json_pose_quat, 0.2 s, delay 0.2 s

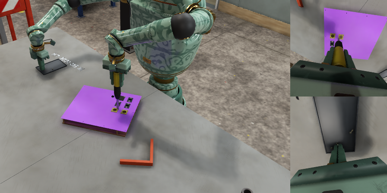R 514 -468 17, 0 0 -100, -10 99 0, 2. L 445 101 187, -1 0 -100, 41 -91 0, 30. Base. Camera 1139 922 972, -57 -53 -63, -71 71 4
{"right": {"position": [0.514, -0.468, 0.017], "rotation": [0.000, -0.051, 0.999, 0.000], "gripper": 0.002}, "left": {"position": [0.445, 0.101, 0.187], "rotation": [0.001, -0.978, -0.210, 0.003], "gripper": 0.030}, "base": [0.000, 0.000, 0.000]}

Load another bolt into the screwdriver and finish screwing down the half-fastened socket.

{"right": {"position": [0.514, -0.463, 0.054], "rotation": [-0.001, -0.073, 0.997, 0.008], "gripper": 0.000}, "left": {"position": [0.447, 0.100, 0.215], "rotation": [0.000, -0.978, -0.210, 0.003], "gripper": 0.019}}
